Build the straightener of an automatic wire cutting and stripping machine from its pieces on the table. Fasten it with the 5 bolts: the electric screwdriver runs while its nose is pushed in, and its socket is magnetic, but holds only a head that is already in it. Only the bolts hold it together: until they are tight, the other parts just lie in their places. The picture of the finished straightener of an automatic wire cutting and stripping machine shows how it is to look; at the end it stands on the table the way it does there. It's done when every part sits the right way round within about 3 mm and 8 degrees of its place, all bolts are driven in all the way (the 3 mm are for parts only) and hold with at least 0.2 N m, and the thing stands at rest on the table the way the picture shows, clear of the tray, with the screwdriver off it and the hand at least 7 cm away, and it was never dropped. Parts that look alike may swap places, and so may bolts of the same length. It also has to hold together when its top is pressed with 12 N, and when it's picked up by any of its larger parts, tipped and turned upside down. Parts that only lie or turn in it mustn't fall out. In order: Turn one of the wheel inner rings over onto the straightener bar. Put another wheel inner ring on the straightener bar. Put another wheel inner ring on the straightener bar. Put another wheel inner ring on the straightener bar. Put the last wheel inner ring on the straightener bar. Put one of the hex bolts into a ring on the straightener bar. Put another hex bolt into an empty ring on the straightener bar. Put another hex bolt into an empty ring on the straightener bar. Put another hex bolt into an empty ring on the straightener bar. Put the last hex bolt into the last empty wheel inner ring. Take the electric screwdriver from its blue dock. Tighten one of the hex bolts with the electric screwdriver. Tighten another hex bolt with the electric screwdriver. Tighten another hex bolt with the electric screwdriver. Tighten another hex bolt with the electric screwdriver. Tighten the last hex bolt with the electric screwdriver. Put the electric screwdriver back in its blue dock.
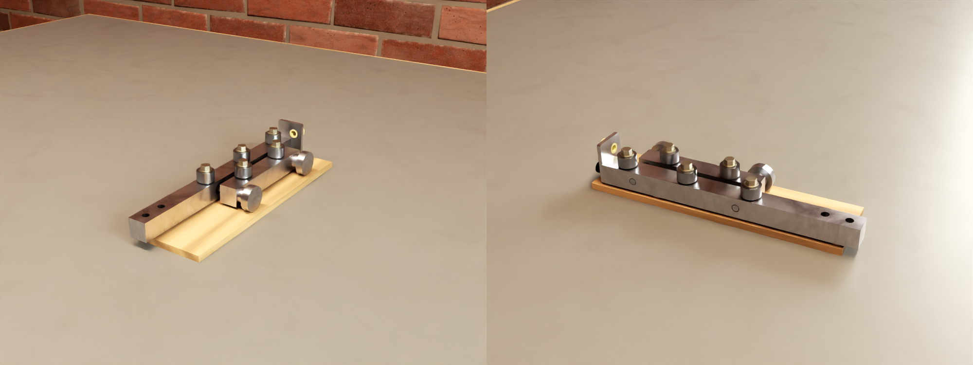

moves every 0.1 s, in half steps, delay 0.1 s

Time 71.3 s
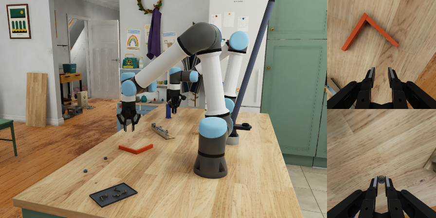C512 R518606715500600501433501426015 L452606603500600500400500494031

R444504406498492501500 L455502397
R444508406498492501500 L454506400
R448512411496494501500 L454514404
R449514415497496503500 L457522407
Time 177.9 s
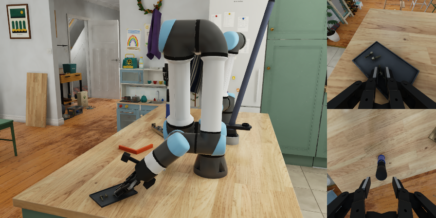C512 R510564764499600500440500420050 L462624472427567509512500599016

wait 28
L500504500
hold
hold
L500504500500498500492
L500506500500498500492
L500506500499500498493
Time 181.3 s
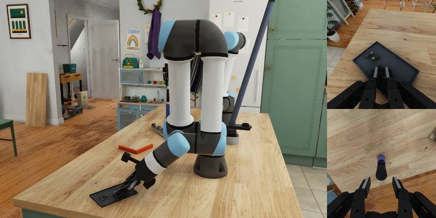C512 R510564764499600500440500420050 L462624472426567509512500599011

L500502500499500498495
L500502500500500500495
L500502500500500500495
L500506500
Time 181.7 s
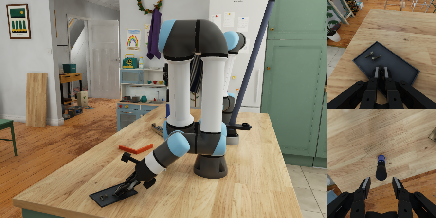C512 R510564764499600500440500420050 L462624472426567509512500599010

hold
hold
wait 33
L498500501
L499482503
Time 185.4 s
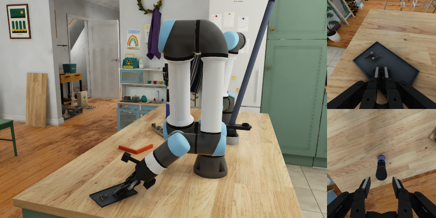C512 R510564764499600500440500420050 L462624472426567509512500599010

L500458506501502497500
L504440526507506495500
L507440551510510492500
L512452579513514489500
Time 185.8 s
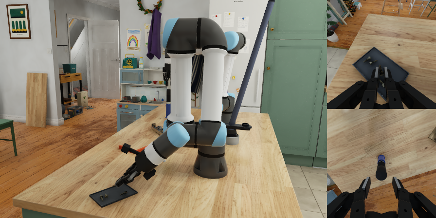C512 R510564764499600500440500420050 L462615476428568512514497599010

L515468597514516486500
L517482607515518483500
L516490612516520481500
L515494610518520480500
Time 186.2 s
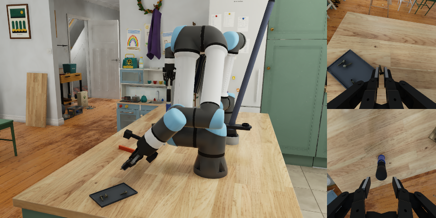C512 R510564764499600500440500420050 L465609497437573526524486596010

L515494610517522478500
L515494610514524475500
L515494610513524473500
L517494607511524472500
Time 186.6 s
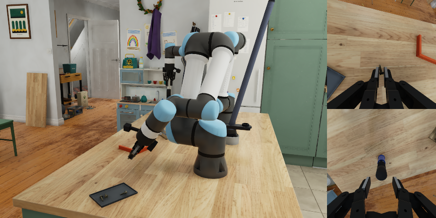C512 R510564764500600500440500420050 L468608520455578542535472589010

L519494609511524472500
L519494609507526469500
L520496610503526469500
L517496609501526470500
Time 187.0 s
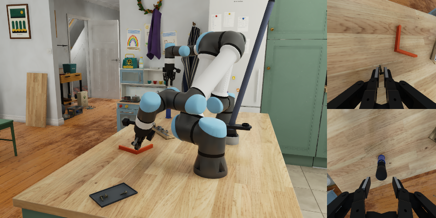C512 R510564764500600500440500420050 L472606544481583552542459581010

L517494607497526471500
L517494607495526470500
L517494607491526471500
L517496609489526472500
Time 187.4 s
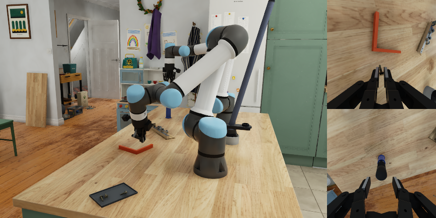C512 R510564764500600500440500420050 L476605570513587548548452574010

L517496607485526474500
L516496606484526476500
L516496606483526479500
L516496606480524482500
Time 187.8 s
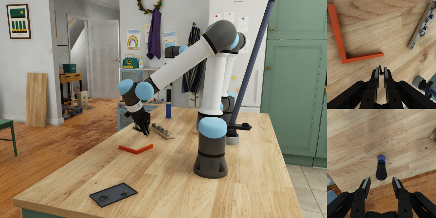C512 R510564764499600500440500420050 L480604593536588531554453570010

L513494604479524485500
L513494604478524487500
L513496604478524487500
L516498606477524490500
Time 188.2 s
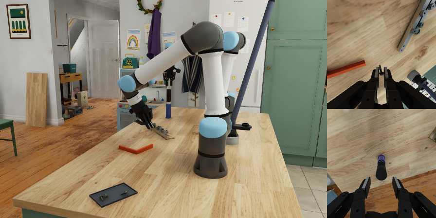C512 R510564764499600500440500420050 L483602615548587508562460567010

L515498604478524494500
L515502604480522497500
L513508604480520497500
L511516599481518501500
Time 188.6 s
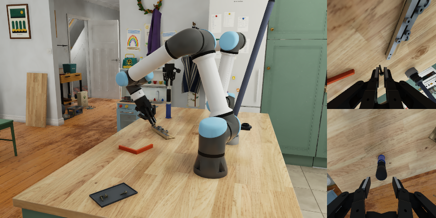C512 R510564764499600500440500420050 L485602635550585487571468563010

L511520593484516502500
L511524582487514501500
L510526574489512500500
L506526560492508501500
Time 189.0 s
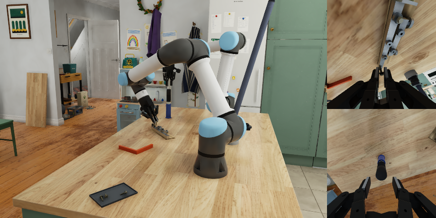C512 R510564764499600500440500420050 L488606654547583471578475557010

L506522547494506502500
L504518537
L504512526
L503508512500500500500
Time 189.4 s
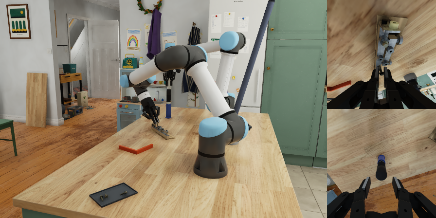C512 R510564764499600500440500420050 L489611664545583466581478555010

hold
L500500500
hold
hold
hold
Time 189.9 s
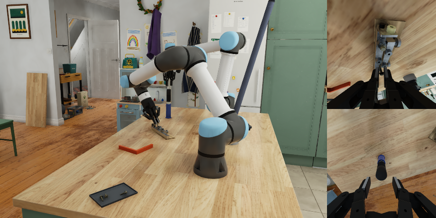C512 R510564764499600500440500420050 L489611665545583466581478555010

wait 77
L498500501
L499502503
L499504503
L501506502
L500508500
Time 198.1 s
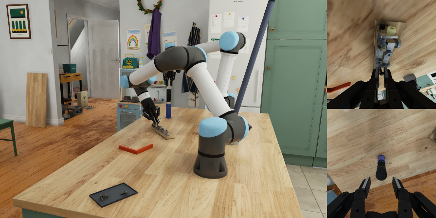C512 R510564764499600500440500420050 L489612665545583466581478555010

L500508500
L500508500
L500508500
L500510500
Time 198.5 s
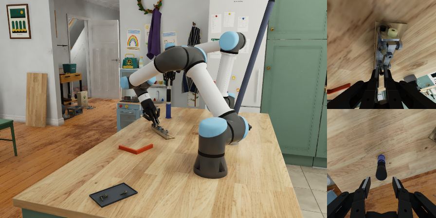C512 R510564764499600500440500420050 L489613665545583466581478555010

L500510500
L500510500
L500510500
hold
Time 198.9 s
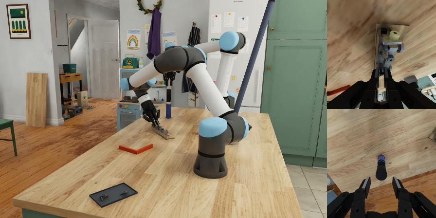C512 R510564764499600500440500420050 L489616665545583466581478555010

hold
hold
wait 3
L500500500500500500515
L500500500500500500507
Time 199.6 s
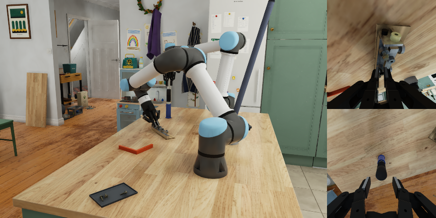C512 R510564764499600500440500420050 L489616665545583466581478555010

hold
hold
hold
hold
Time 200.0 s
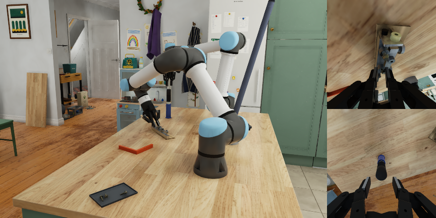C512 R510564764499600500440500420050 L489616665545583466581478555017

hold
hold
hold
hold
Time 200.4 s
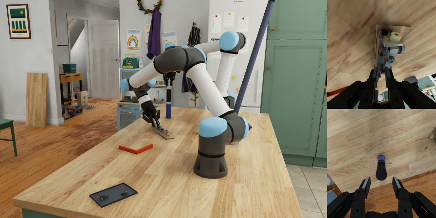C512 R510564764499600500440500420050 L489616665545583466581478555017

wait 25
L500500500499498503500
L500500500497490508500
L500500500494484513500
L499500498496486512500
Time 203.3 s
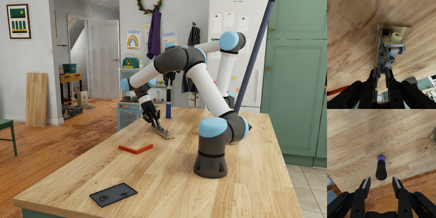C512 R510564764499600500440500420050 L489616665544584467579481558017

hold
L500500500501498502500
hold
hold
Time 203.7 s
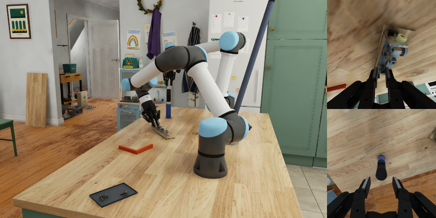C512 R510564764499600500440500420050 L489616665541585468576486563017

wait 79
L500496500
L497478497
L494458491500498500500
L491446471504498499500
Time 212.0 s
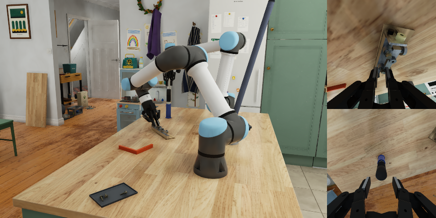C512 R510564764499600500440500420050 L489614665541585468576486563017

L486444448507498495503
L483456423510496492500
R500500500 L483474403513496489494
L485490396515496490500
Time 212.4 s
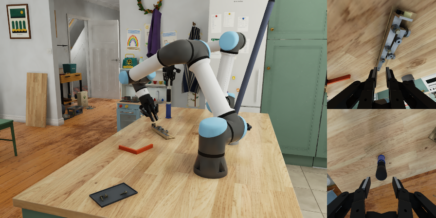C512 R510564764499600500440500420050 L486604654544586473575481564021

L483496393518494491500
L482498393520494490500
L482500393520494492500
L482500395522496496500
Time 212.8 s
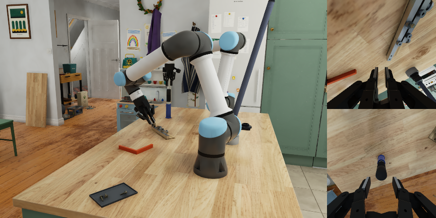C512 R510564764499600500440500420050 L482602628553584489569465563015

L485500396525494497500
L485500396525494497500
L482502395527494498500
L483502397527494502500
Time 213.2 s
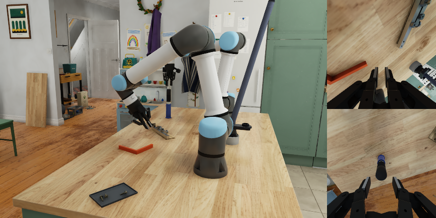C512 R510564764499600500440500420050 L479603608555583505566453559015

L484504394527492504500
L484502394529492508500
L483502397528492511500
L482502395527492513500
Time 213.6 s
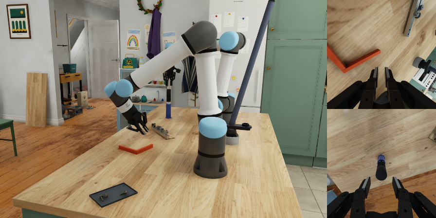C512 R510564764499600500440500420050 L475603583551581530564442550015

L480502396526492516500
L480502394524492518500
L480502394523492521500
L482502395520490522500
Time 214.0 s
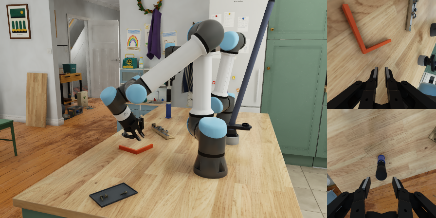C512 R510564764499600500440500420050 L472604563540579547568440543015

L483502393518490523500
L481502391517490526500
L480502394513490527500
L480502394511490528500
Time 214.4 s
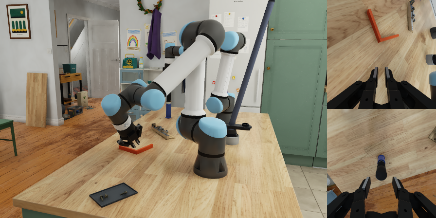C512 R510564764499600500440500420050 L468604540521576562575447539015

L479502392509490529500
L479502392507490529500
L479502392503490529500
L480504394500490528500
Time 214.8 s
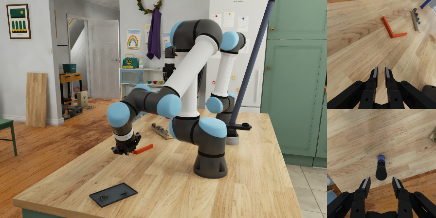C512 R510564764499600500440500420050 L463604514497572569583463542015

L479508392500490528500
L479514392498490527500
L480520394497490525500
L482524400495490521500
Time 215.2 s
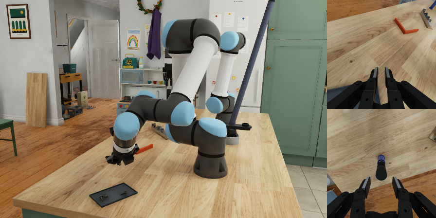C512 R510564764499600500440500420050 L460606493480570568585478548015

L482530404495492519500
L484532416494492517500
L487534428494494513500
L490530442495494510500
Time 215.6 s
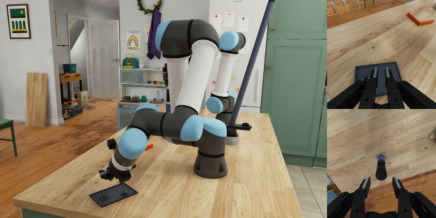C512 R510564764499600500440500420050 L456613471464568564584493554015

L492526452497496508500
L494522464498498505500
L494516474
L496508484498498501500
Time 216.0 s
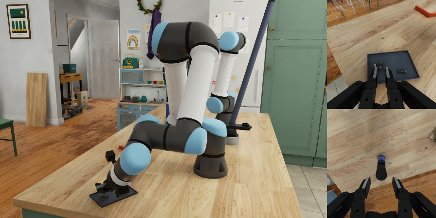C512 R510564764499600500440500420050 L454618462460567563583498555015

hold
L500500500
hold
hold
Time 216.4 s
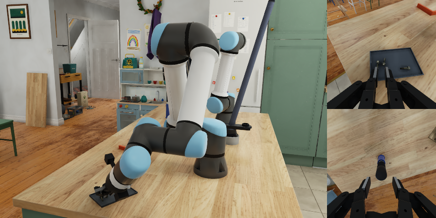C512 R510564764499600500440500420050 L454619460459567562583499556015

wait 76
L499500503
L496502506500502500500
L495502510
L495502510500502500500
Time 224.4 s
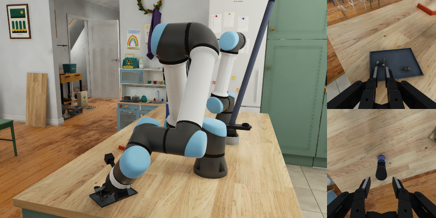C512 R510564764499600500440500420050 L454619461459567562583499556015

L495500510500502500500
L495502510500502500500
L495502510500502500500
L495502510500502500500
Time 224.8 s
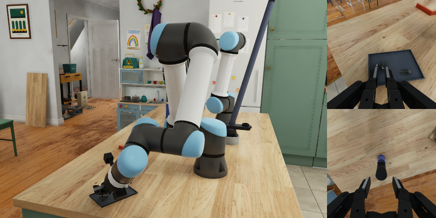C512 R510564764499600500440500420050 L453620463460567563584499554015

L495500510500504500500
L495500510
L495502510500504500500
L495502510
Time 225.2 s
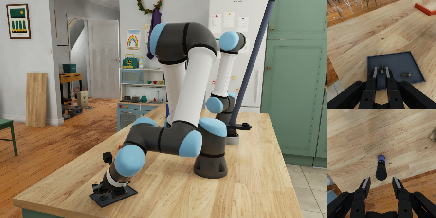C512 R510564764499600500440500420050 L452620466462567564585499552015

L495502509500502500500
L495502510500504500500
L495502510
L495500510500502500500
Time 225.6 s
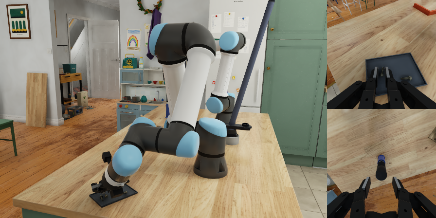C512 R510564764499600500440500420050 L451620467463567564586499550015

L495500510500504500500
L495502510
L495502510500502500500
L495502510500502500500
